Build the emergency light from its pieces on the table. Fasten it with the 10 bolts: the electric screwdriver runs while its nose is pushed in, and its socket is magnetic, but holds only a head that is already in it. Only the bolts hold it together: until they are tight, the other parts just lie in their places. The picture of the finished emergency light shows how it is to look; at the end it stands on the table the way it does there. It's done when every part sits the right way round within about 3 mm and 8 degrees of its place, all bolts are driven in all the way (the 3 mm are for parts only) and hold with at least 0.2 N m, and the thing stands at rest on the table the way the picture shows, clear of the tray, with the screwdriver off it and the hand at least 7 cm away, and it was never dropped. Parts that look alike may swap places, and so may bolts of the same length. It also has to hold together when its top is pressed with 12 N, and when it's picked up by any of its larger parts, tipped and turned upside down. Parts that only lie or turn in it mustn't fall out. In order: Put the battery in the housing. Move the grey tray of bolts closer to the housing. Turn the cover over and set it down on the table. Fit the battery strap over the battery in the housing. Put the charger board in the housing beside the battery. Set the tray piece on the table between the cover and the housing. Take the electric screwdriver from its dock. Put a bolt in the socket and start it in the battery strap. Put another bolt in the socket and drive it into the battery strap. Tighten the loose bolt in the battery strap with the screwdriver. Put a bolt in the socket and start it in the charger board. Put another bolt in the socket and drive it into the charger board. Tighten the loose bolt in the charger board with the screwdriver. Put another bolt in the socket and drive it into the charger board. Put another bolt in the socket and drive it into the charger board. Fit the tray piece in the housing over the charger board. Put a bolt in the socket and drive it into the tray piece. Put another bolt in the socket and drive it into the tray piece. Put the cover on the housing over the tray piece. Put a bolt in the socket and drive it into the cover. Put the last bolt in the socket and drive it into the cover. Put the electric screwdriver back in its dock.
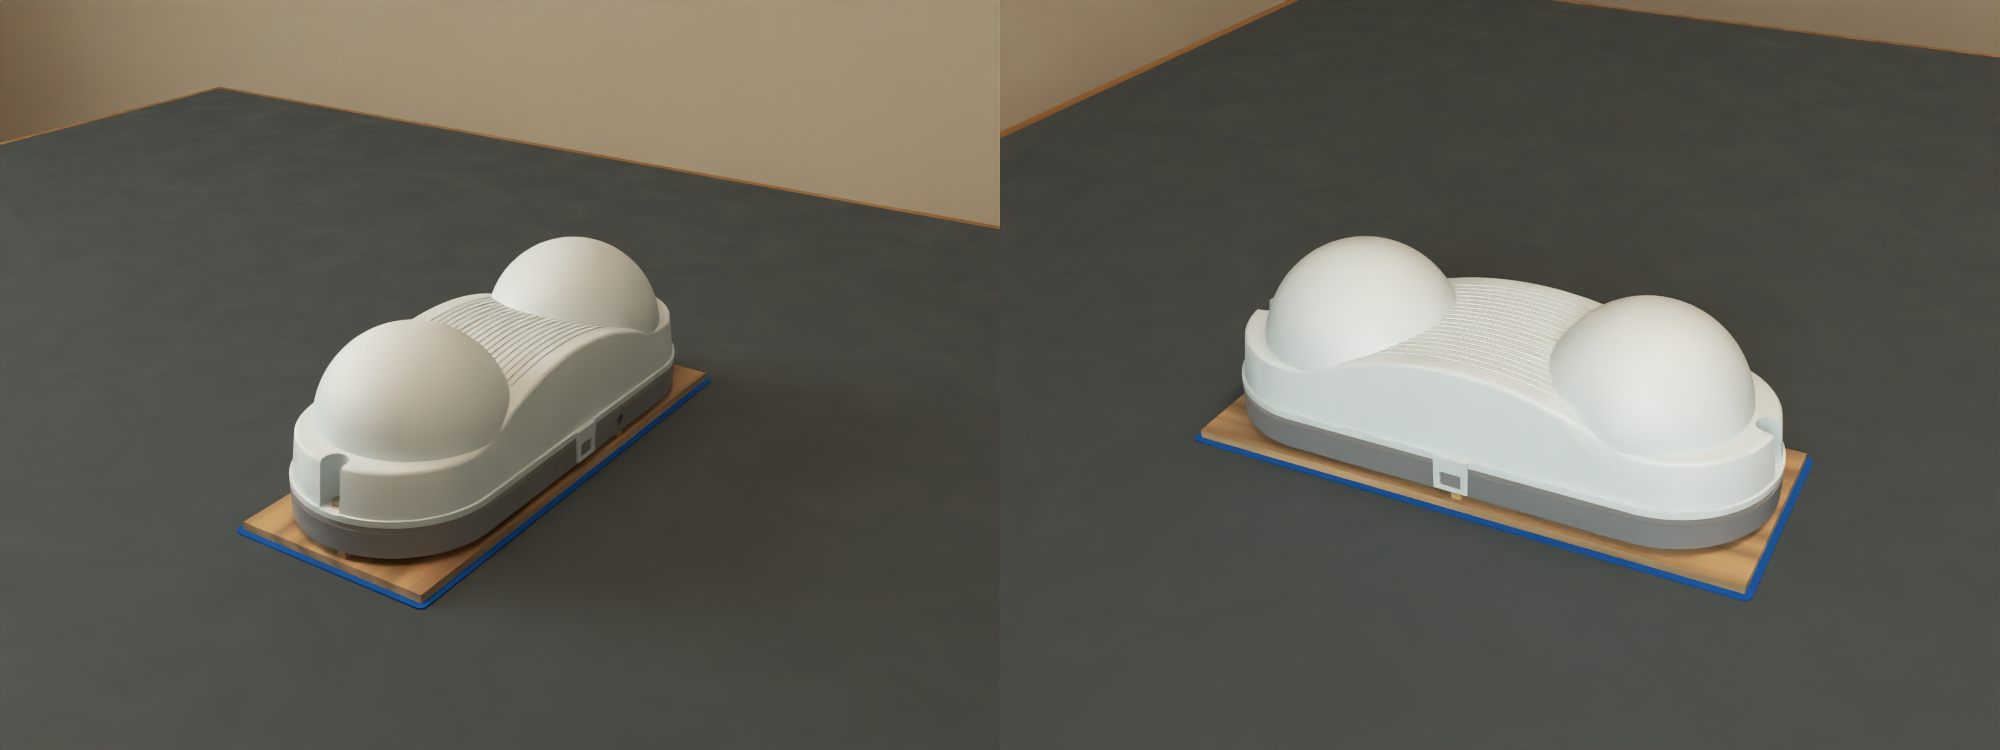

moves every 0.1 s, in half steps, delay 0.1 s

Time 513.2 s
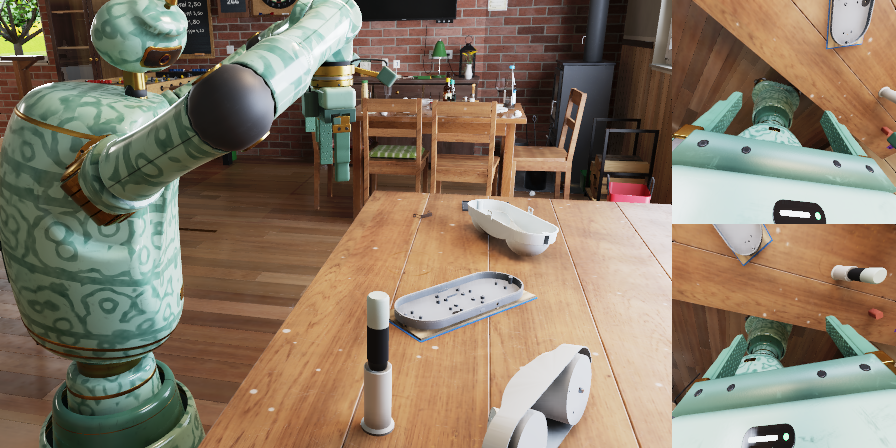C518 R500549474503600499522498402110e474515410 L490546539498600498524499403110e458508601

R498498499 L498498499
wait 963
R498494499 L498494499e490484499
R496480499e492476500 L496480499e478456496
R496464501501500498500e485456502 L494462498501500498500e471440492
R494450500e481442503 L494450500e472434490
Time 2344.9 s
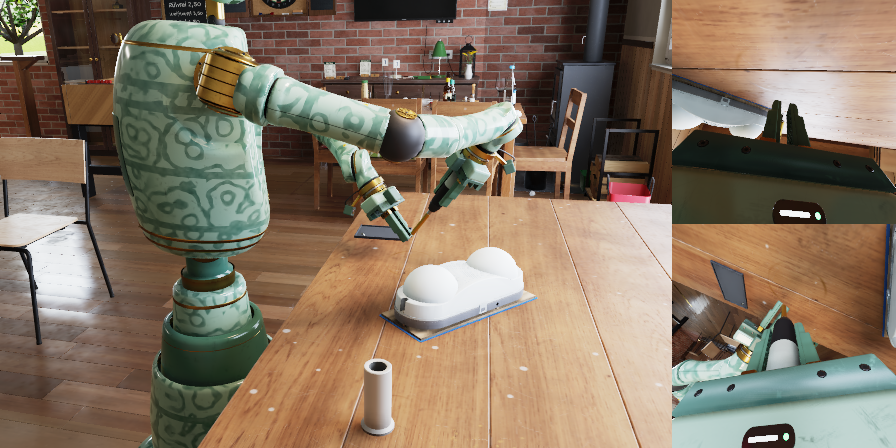C518 R558588568455584530519542411030e528540506 L541617579557573463553501585010e481553661

R507462481501498498500 L498498501
R495450465498494493500 L492492506
R482444451497490489500 L486486513503502503500
R473448432496486484500e486480425 L476484526509506507500
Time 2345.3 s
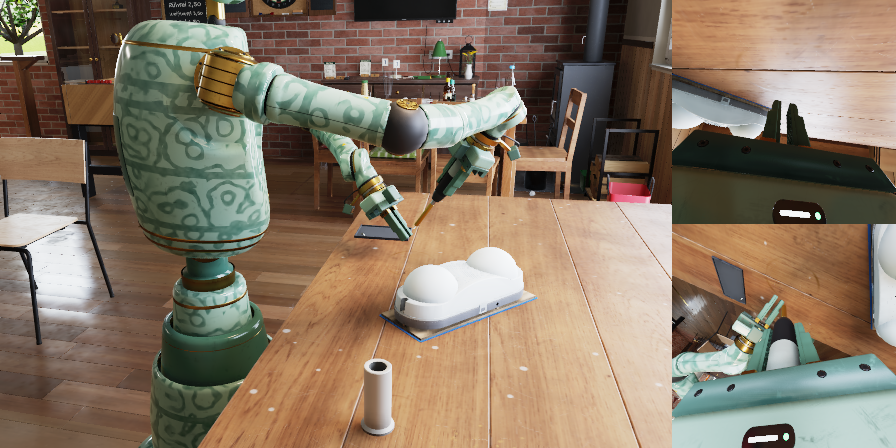C518 R558580562457586528523540411030e528536501 L540616580557573463553501585010e481553662

R466464420495484482500 L468490539513512512500e502464532
R461478410493482481500 L467500551518516517500
R460488406491480481500 L467506557523518521500
R461490404491480479500 L466506561525518522500
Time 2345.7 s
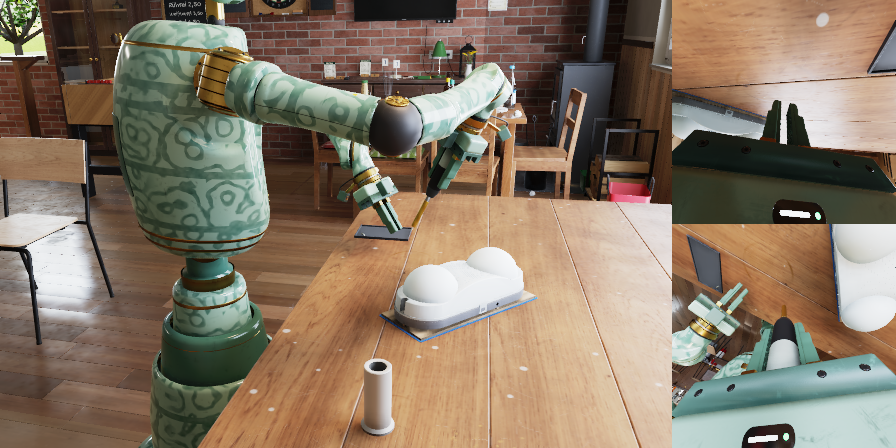C518 R551573545468593520539532413030e524533483 L534615589546582467561498579010e482546668

R459492408493480479500 L466508561525518524521
R457490409491480479500 L466508563525520524500
R457490409491480479500 L466508561523520523500
R459490410492480477500 L466506561523518523500
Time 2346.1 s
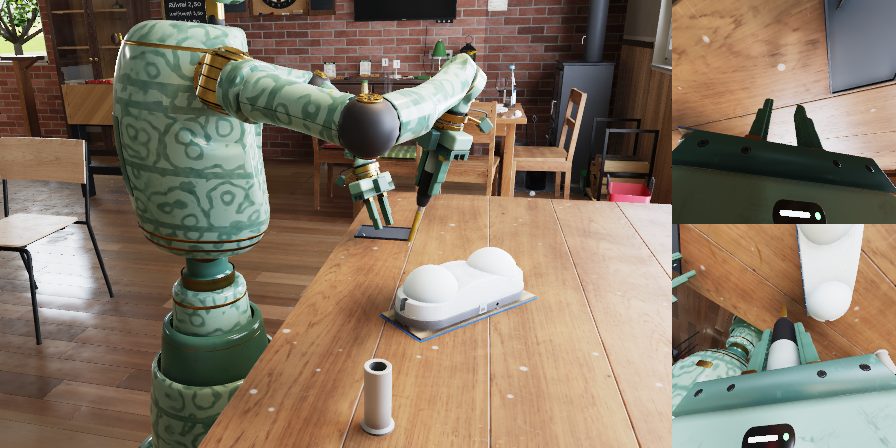C518 R543572525481598510555519419030e513530465 L527616602529593477572495569031e483535672

R461496408492480477500 L466506561525518522500
R463510409493482479500 L464506561525518522500
R465526417492484483500 L467506559525518524500
R473540434494486486500 L469506560525520524500
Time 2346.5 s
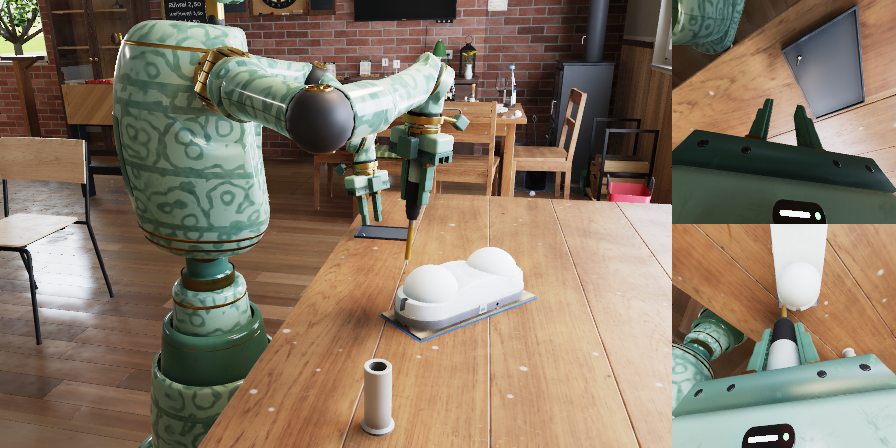C518 R534574504498600503569503427030e492523447 L519618617509599493582496557031e483528674

R482544453496490491500 L472504556523518521500
R491534474497494495500 L477504545518514516500
R496518491499498498500 L486502529512508510500
R498506499 L494500515
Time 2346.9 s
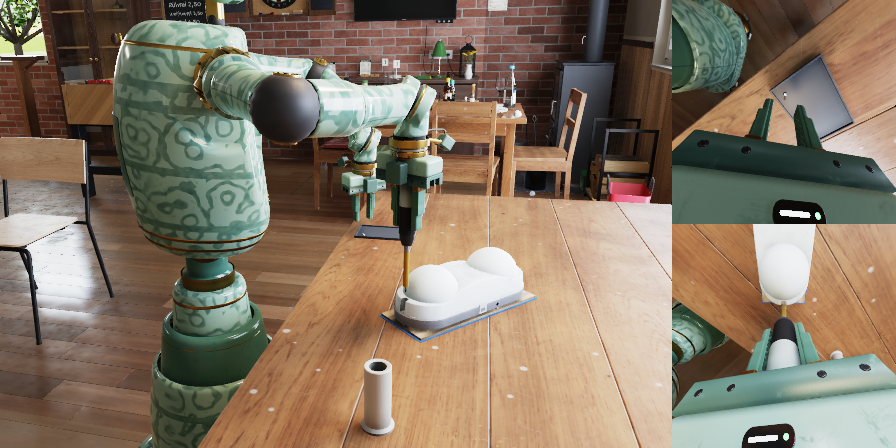C518 R532581497503600501573498431030e485520443 L515618626499600505588499548031e484526674

hold
R498498501
hold
hold
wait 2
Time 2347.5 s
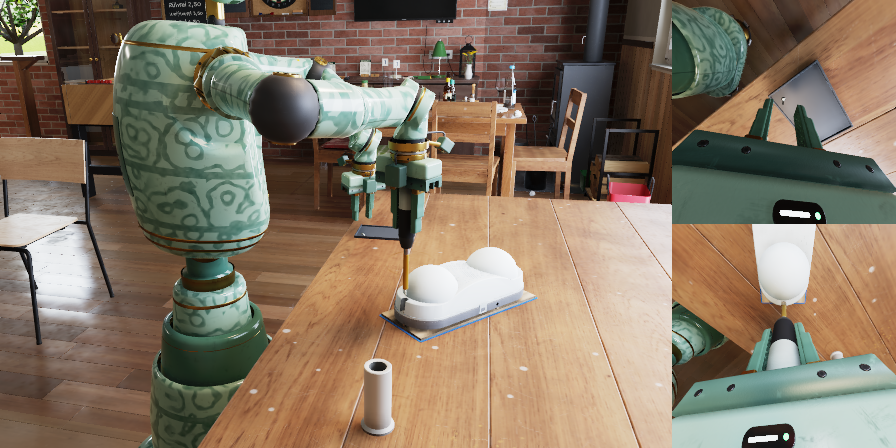C518 R532582497503600501572498431030e485520443 L514618627497600506588499548031e484525674

hold
hold
hold
hold
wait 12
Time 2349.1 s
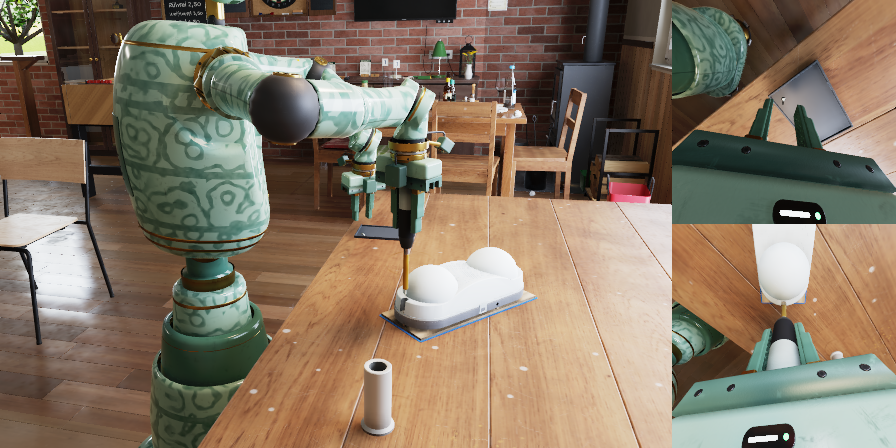C518 R532582497503600501572498431030e485520443 L514618627497600506588499548031e484525674

hold
hold
hold
hold
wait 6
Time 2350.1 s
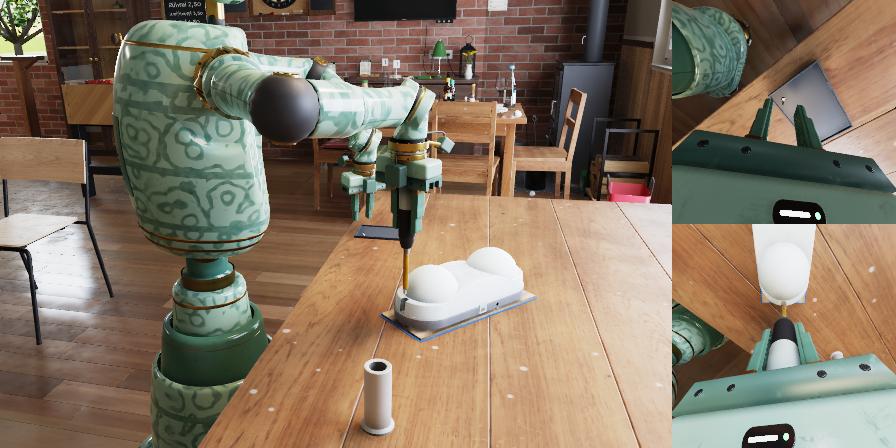C518 R532582497503600501572498431030e485520443 L514618627497600506588499548031e484525674

hold
hold
hold
hold
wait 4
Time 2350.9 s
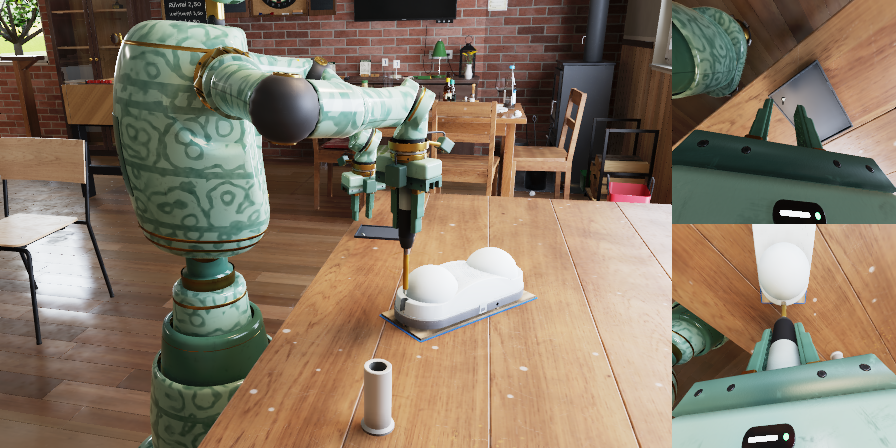C518 R532582497503600501572498431030e485520443 L514618627497600506588499548031e484525674

hold
hold
hold
hold
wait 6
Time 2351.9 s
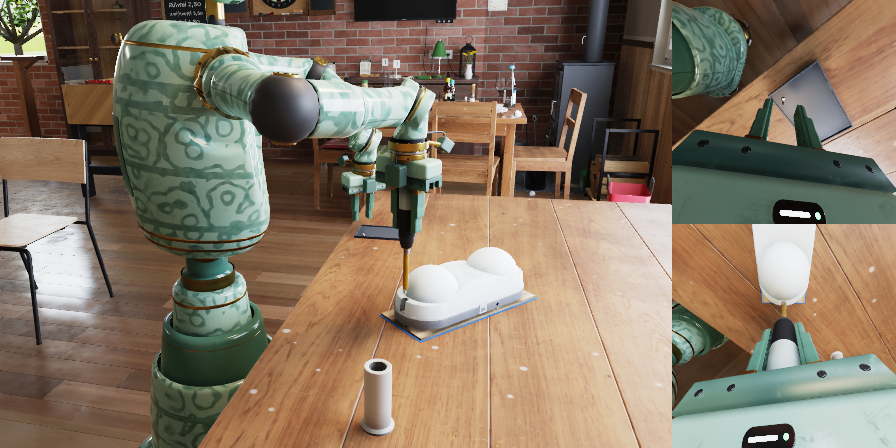C518 R532582497503600501572498431030e485520443 L514618627497600506588499548031e484525674

hold
hold
hold
hold
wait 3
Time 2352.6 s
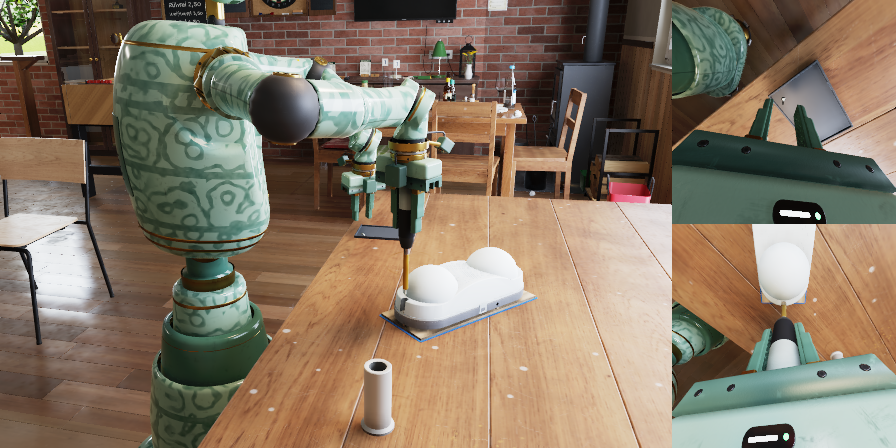C518 R532582497503600501572498431030e485520443 L514618627497600506588499548031e484525674

hold
hold
hold
hold
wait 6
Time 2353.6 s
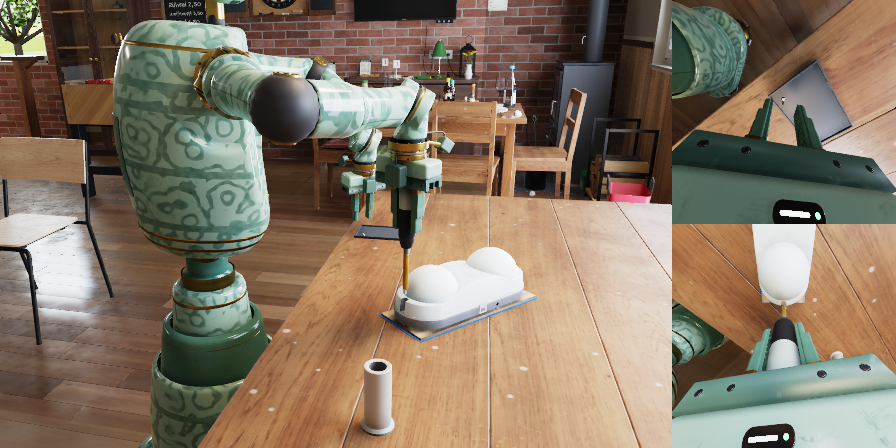C518 R532582497503600501572498431030e485520443 L514618627497600506588499548031e484525674

hold
hold
hold
hold
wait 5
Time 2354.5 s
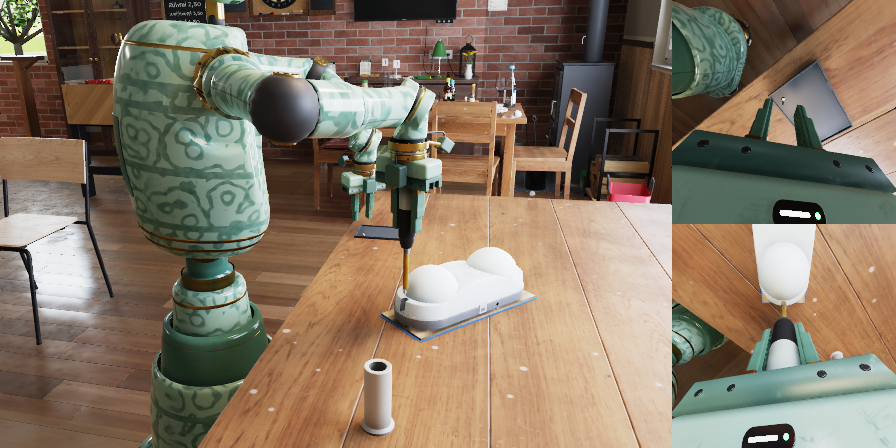C518 R532582497503600501572498431030e485520443 L514618627497600506588499548031e484525674

hold
hold
hold
hold
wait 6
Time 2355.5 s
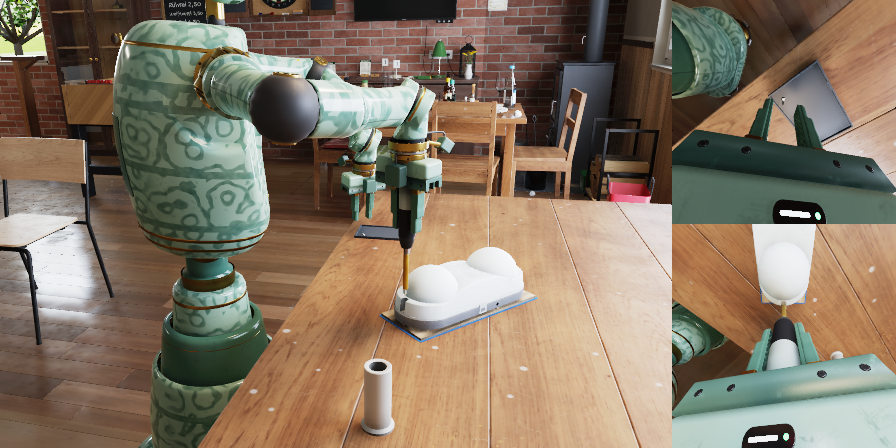C518 R532582497503600501572498431030e485520443 L514618627497600506588499548031e484525674

hold
hold
hold
hold
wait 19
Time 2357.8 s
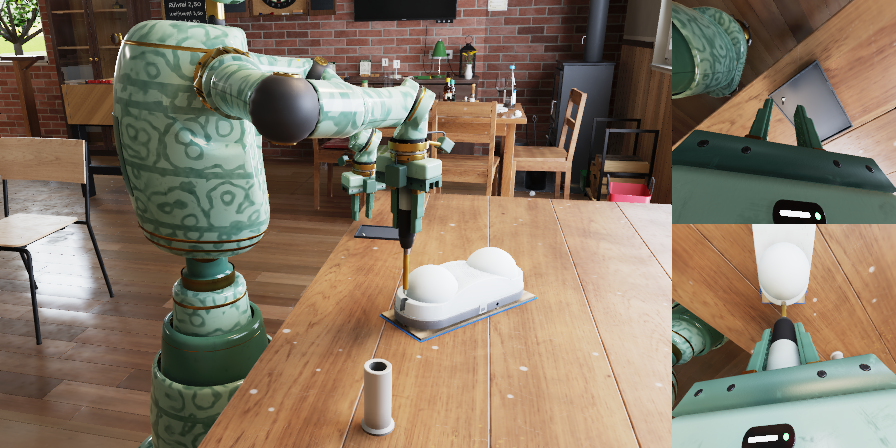C518 R532582497503600501572498431030e485520443 L514618627497600506588499548031e484525674

hold
hold
hold
hold
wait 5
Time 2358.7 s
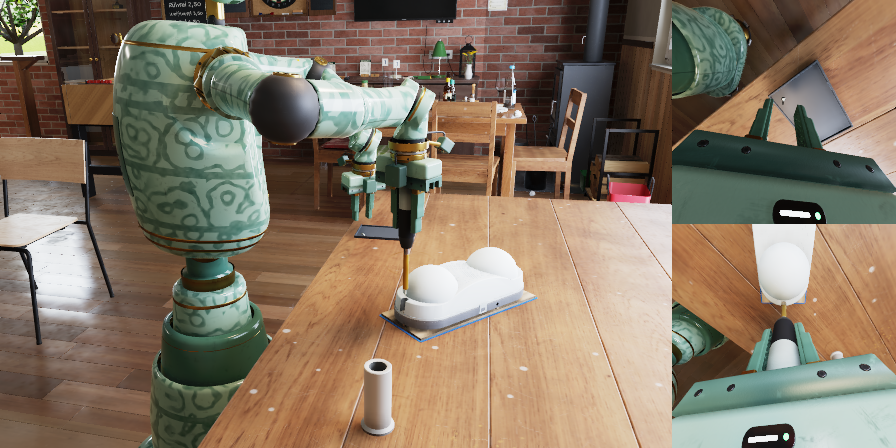C518 R532582497503600501572498431030e485520443 L514618627497600506588499548031e484525674

hold
hold
hold
hold
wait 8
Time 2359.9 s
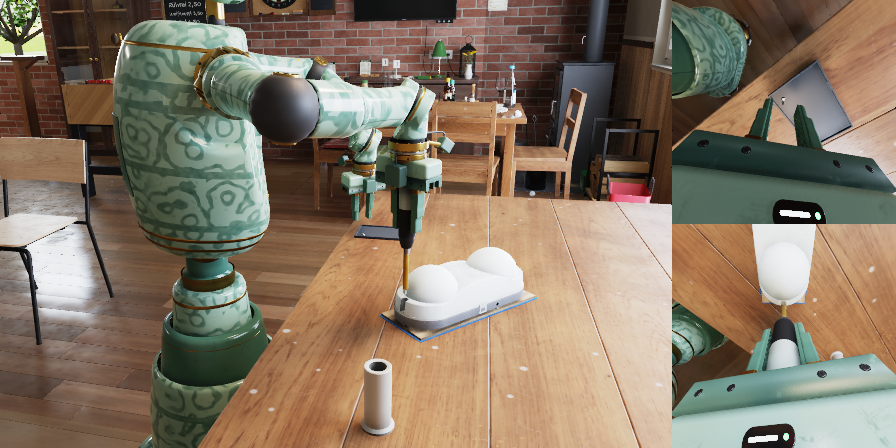C518 R532582497503600501572498431030e485520443 L514618627497600506588499548031e484525674

hold
hold
hold
hold
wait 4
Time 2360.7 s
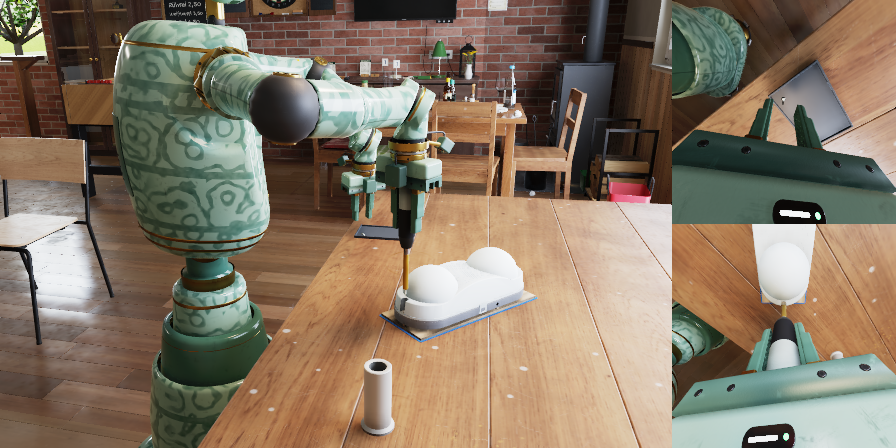C518 R532582497503600501572498431030e485520443 L514618627497600506588499548031e484525674

hold
hold
hold
hold
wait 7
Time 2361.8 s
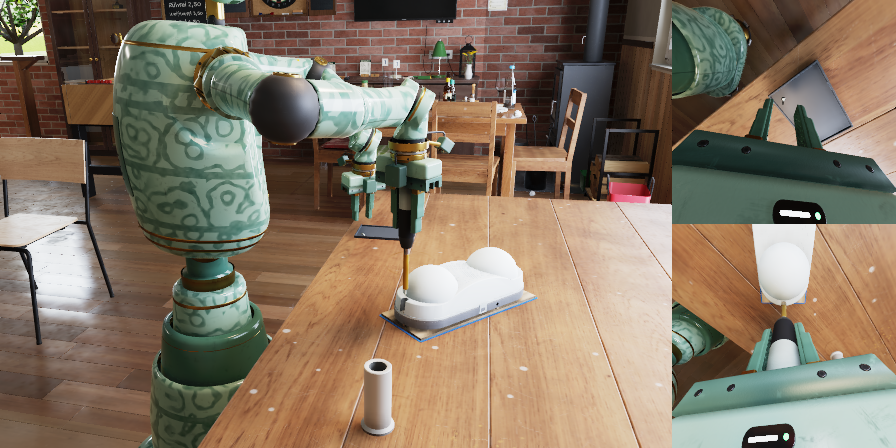C518 R532582497503600501572498431030e485520443 L514618627497600506588499548031e484525674

hold
hold
hold
hold
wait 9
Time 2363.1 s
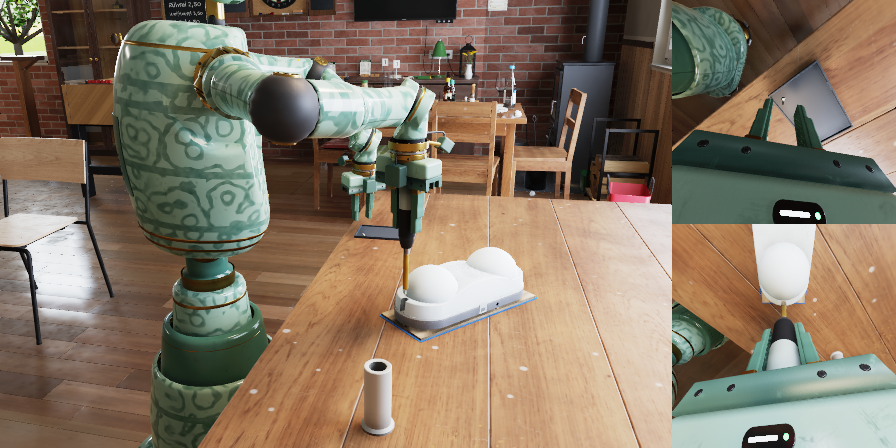C518 R532582497503600501572498431030e485520443 L514618627497600506588499548031e484525674

hold
hold
hold
hold
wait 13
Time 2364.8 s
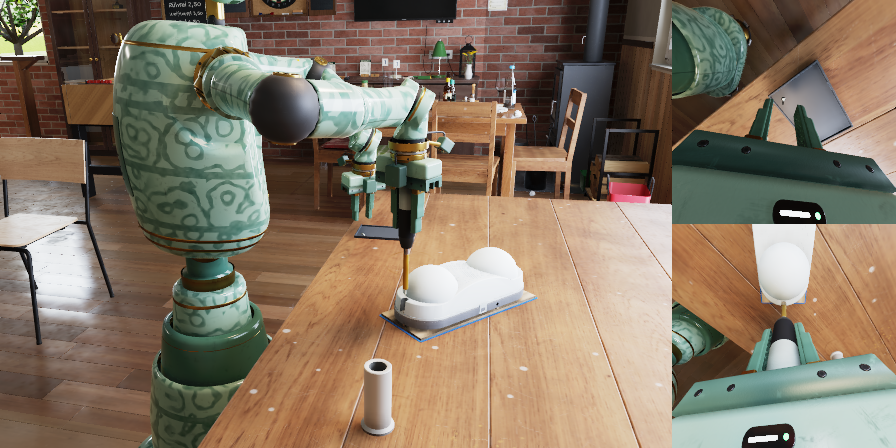C518 R532582497503600501572498431030e485520443 L514618627498600506588499548031e484525674

hold
hold
hold
hold
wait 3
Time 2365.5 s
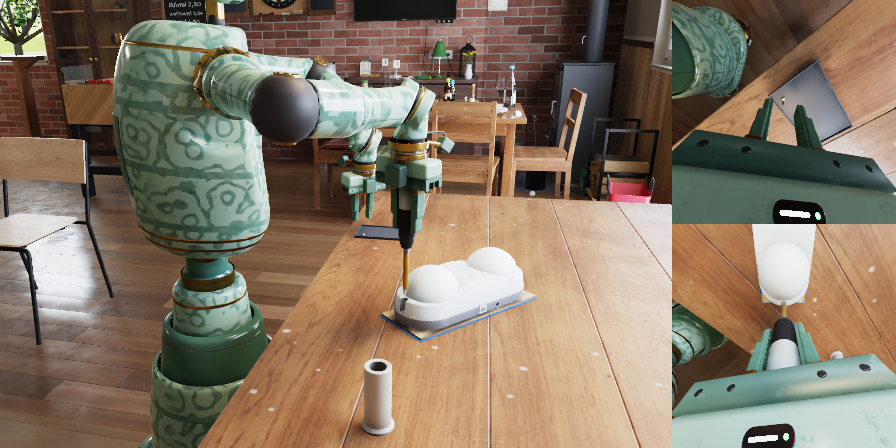C518 R532582497503600501572498431030e485520443 L514618627497600506588499548031e484525674

hold
hold
hold
hold
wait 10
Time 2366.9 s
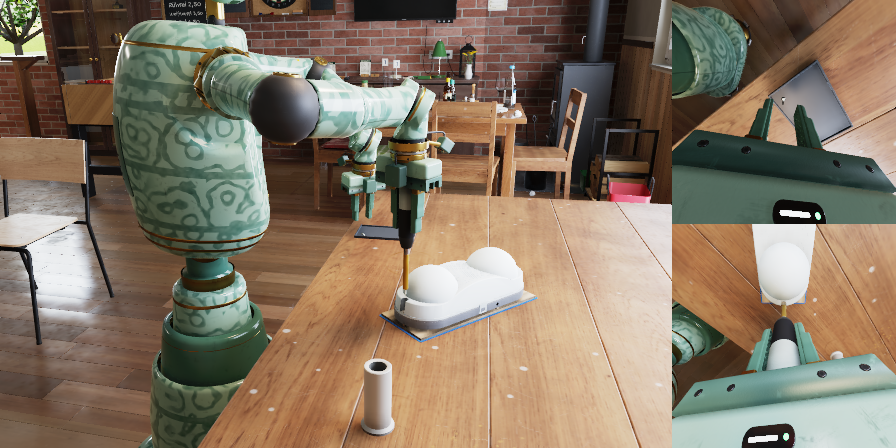C518 R532582497503600501572498431030e485520443 L514618627497600506588499548031e484525674

hold
hold
hold
hold
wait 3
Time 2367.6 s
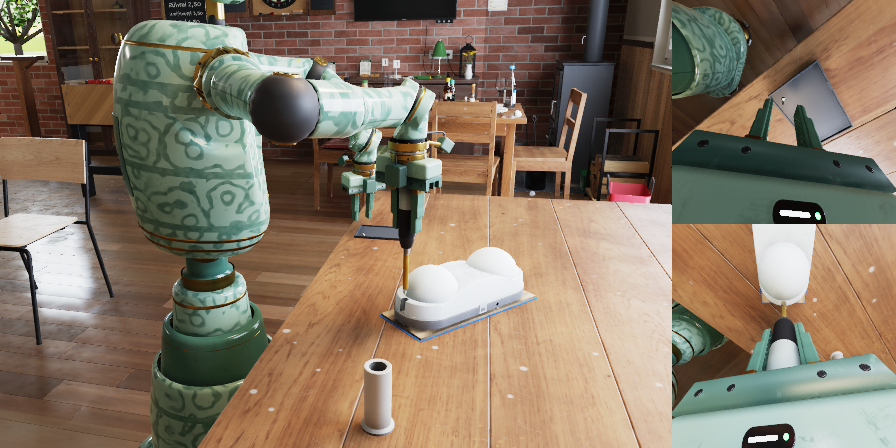C518 R532582497503600501572498431030e485520443 L514618627497600506588499548031e484525674

hold
hold
hold
hold
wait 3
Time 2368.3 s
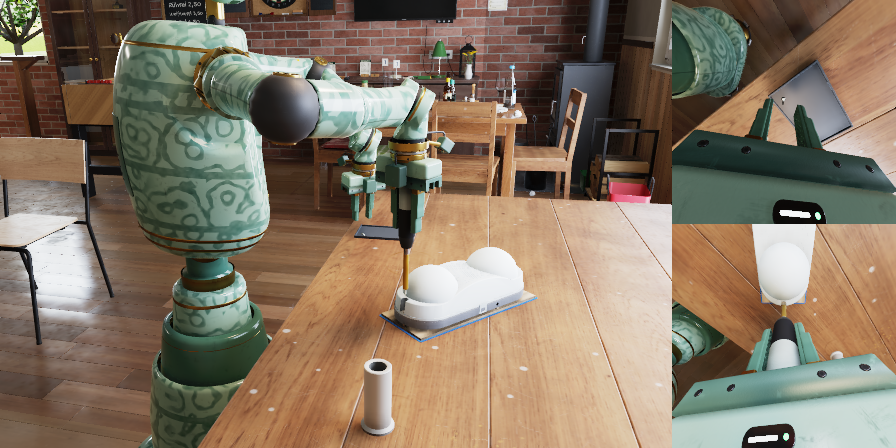C518 R532582497503600501572498431030e485520443 L514618627497600506588499548031e484525674

hold
hold
hold
hold
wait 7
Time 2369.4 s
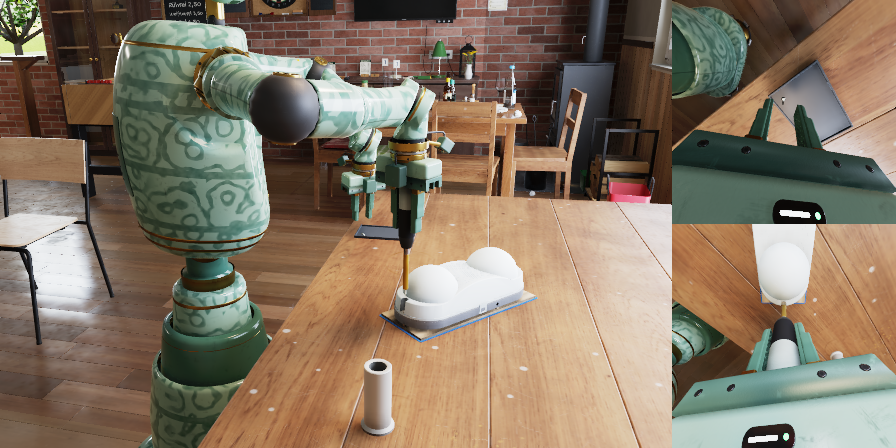C518 R532582497503600501572498431030e485520443 L514618627497600506588499548031e484525674

hold
hold
hold
hold
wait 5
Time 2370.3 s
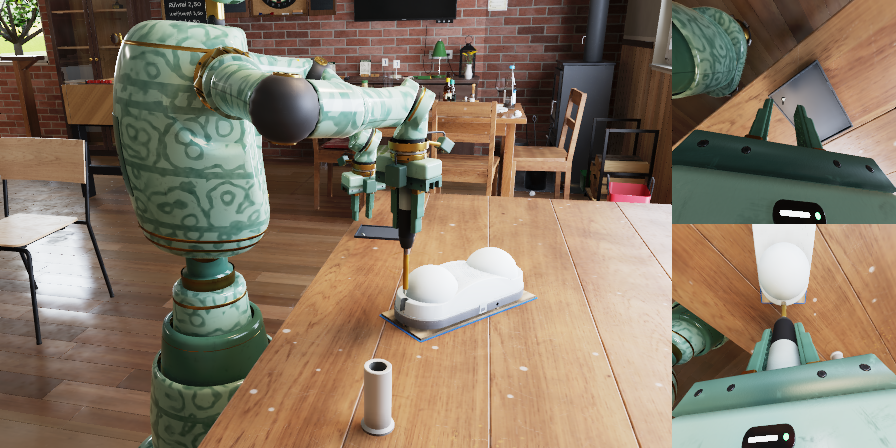C518 R532582497503600501572498431030e485520443 L514618627497600506588499548031e484525674

hold
hold
hold
hold
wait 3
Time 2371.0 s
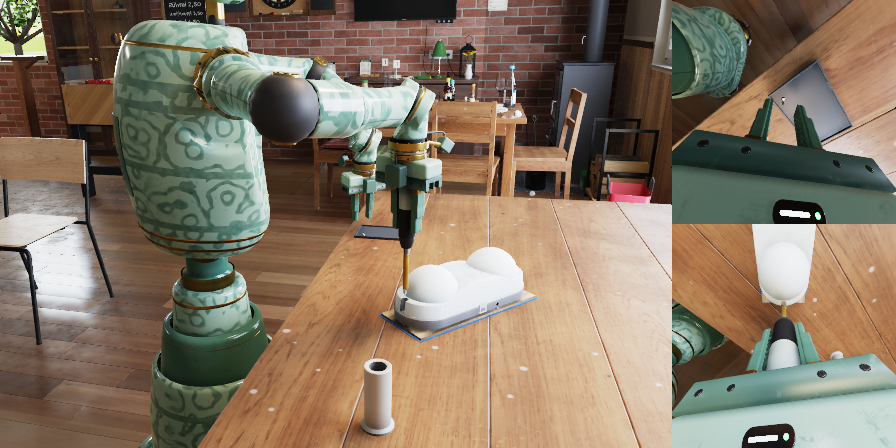C518 R532582497503600501572498431030e485520443 L514618627497600506588499548031e484525674

hold
hold
hold
hold
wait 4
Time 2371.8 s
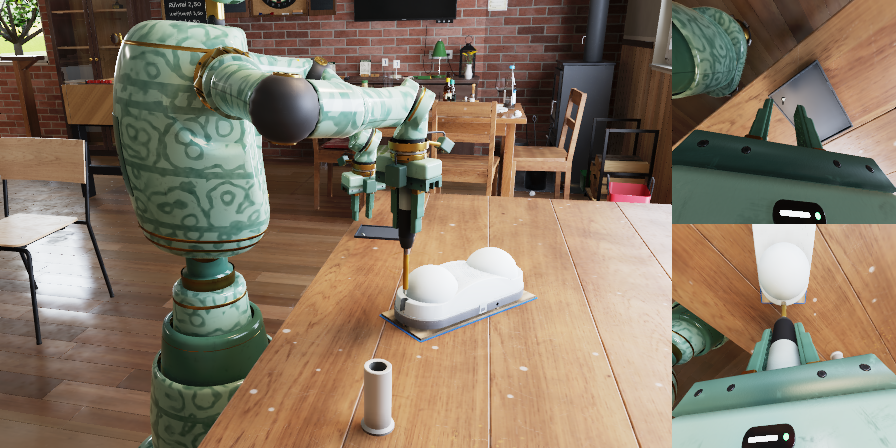C518 R532582497503600501572498431030e485520443 L514618627497600506588499548031e484525674

hold
hold
hold
hold
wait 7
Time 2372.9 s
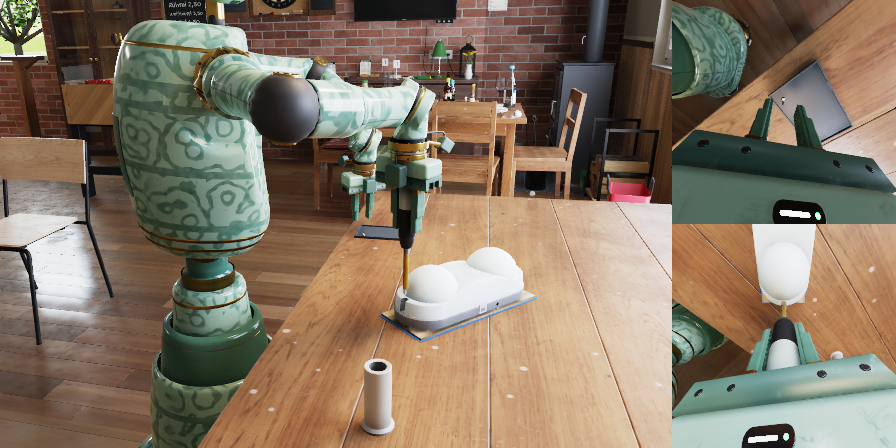C518 R532582497503600501572498431030e485520443 L514618627497600506588499548031e484525674

hold
hold
hold
hold
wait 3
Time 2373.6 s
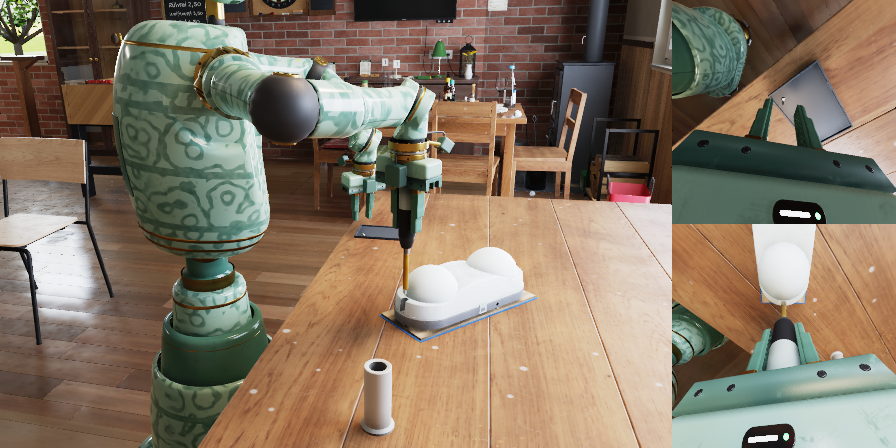C518 R532582497503600501572498431030e485520443 L514618627497600506588499548031e484525674

hold
hold
hold
hold
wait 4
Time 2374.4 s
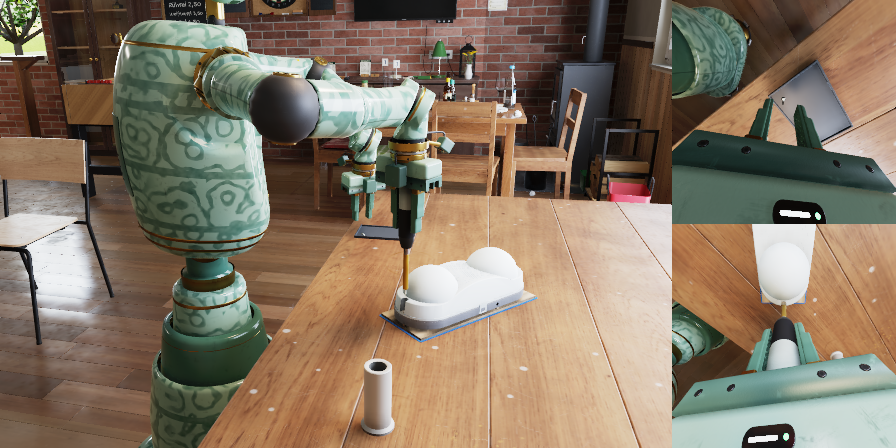C518 R532582497503600501572498431030e485520443 L514618627497600506588499548031e484525674

hold
hold
hold
hold
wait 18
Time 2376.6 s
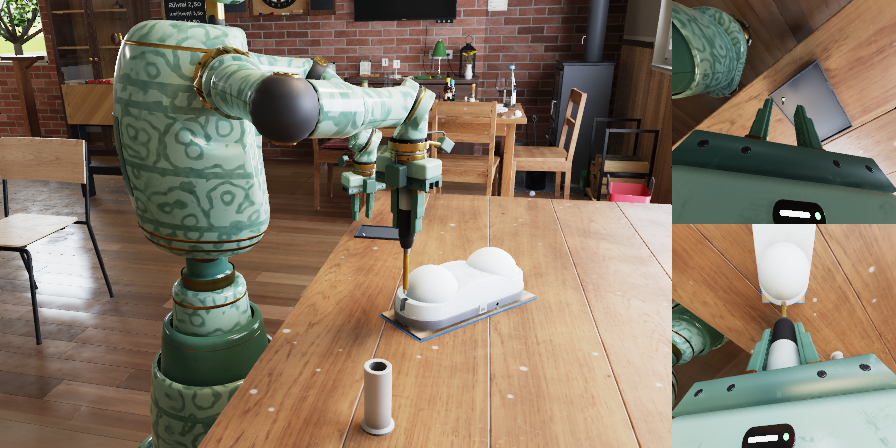C518 R532582497503600501572498431030e485520443 L514618627498600506588499548031e484525674

hold
hold
hold
hold
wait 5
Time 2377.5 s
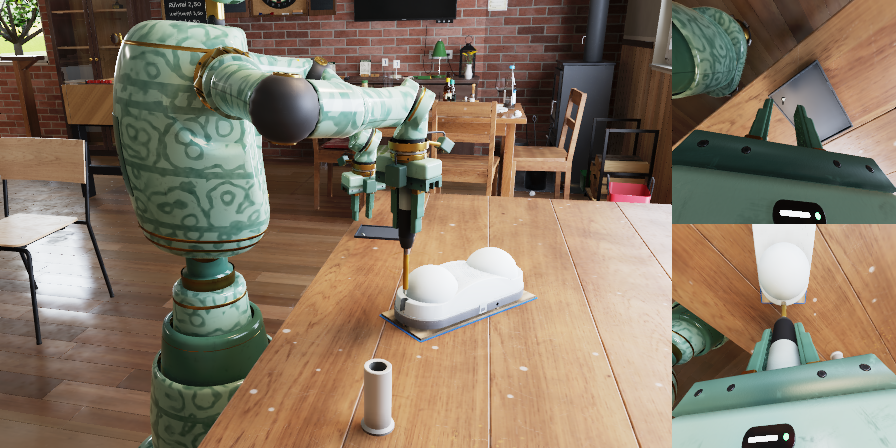C518 R532582497503600501572498431030e485520443 L514618627497600506588499548031e484525674

hold
hold
hold
hold
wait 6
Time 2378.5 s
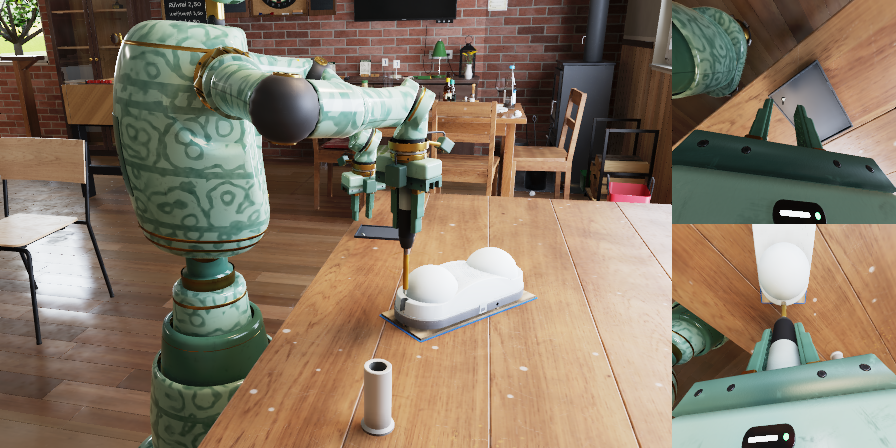C518 R532582497503600501572498431030e485520443 L514618627497600506588499548031e484525674

hold
hold
hold
hold
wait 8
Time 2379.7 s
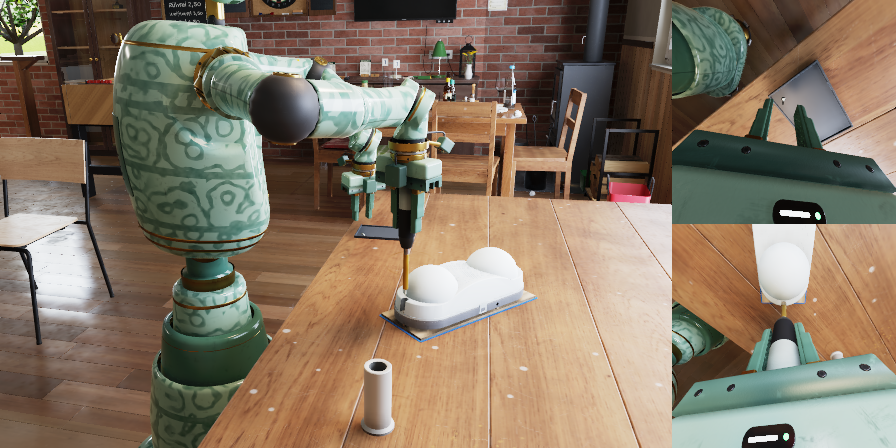C518 R532582497503600501572498431030e485520443 L514618627497600506588499548031e484525674

hold
hold
hold
hold
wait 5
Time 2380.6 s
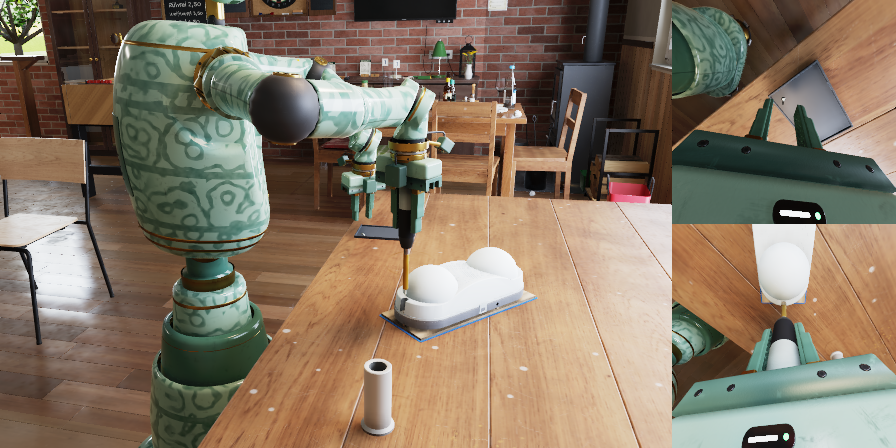C518 R532582497503600501572498431030e485520443 L514618627497600506588499548031e484525674

hold
hold
hold
hold
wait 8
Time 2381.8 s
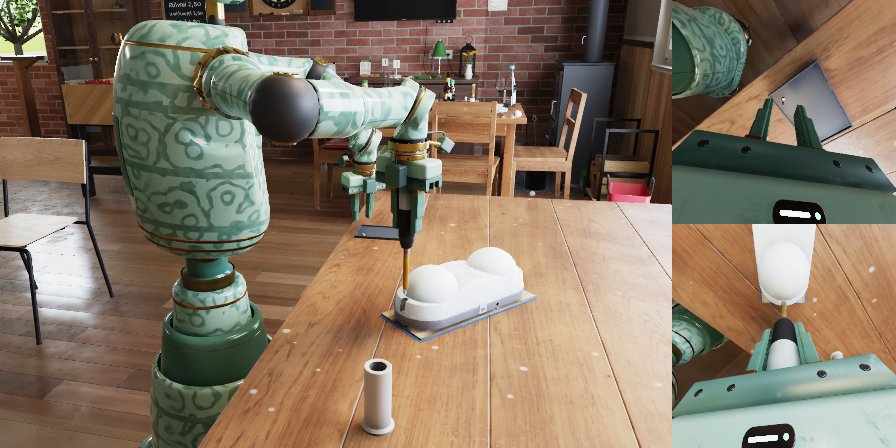C518 R532582497503600501572498431030e485520443 L514618627497600506588499548031e484525674

hold
hold
hold
hold
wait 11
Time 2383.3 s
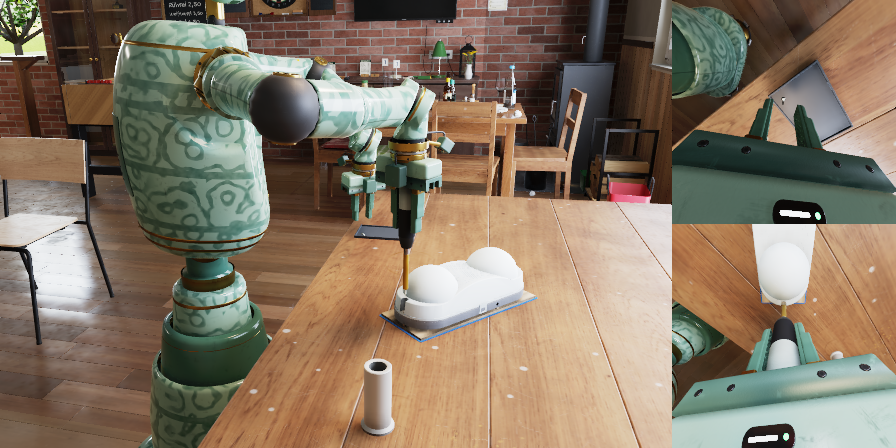C518 R532582497503600501572498431030e485520443 L514618627497600506588499548031e484525674

hold
hold
hold
hold
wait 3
